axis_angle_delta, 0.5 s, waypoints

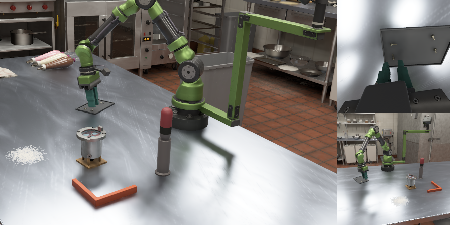R 275 -263 38, -10 13 -99, -80 -61 0, 19. Camera 1037 1230 657, -57 -74 -36, -81 59 6

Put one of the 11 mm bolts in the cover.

position: -0.3 0.3 -2.0; rotation: 0.03 0.02 -1.00 0.9; gripper: 1.3
